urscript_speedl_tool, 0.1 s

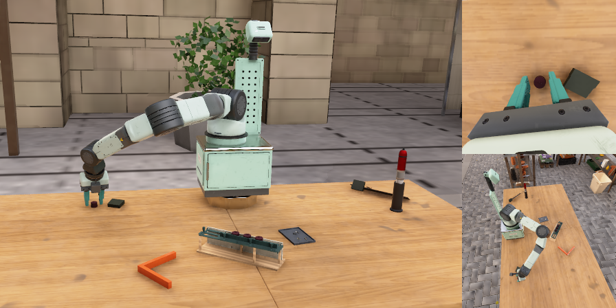R -486 669 1757, -15 92 37, 93 0 38, 40. Camera 693, 1 26 97, 100 -3 0

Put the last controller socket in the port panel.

speedl(in_tool([0.000, 0.000, 0.000, 0.00, 0.00, 0.00]), a=5)
rq_move(161)
